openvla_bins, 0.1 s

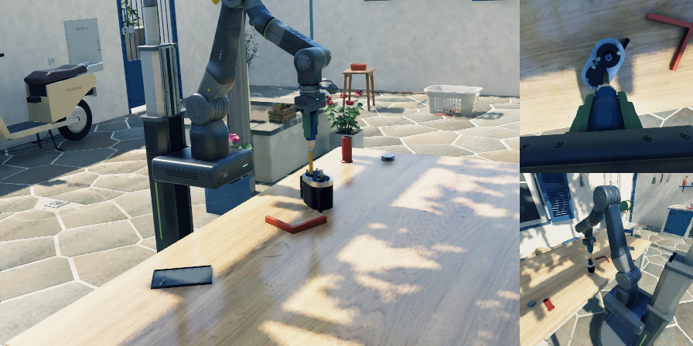R 160 -128 1920, 4 96 29, -60 26 -75, 30. Base. Camera 1441, -5 -96 -29

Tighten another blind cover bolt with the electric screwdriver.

127 129 128 128 128 128 47 128 128 128
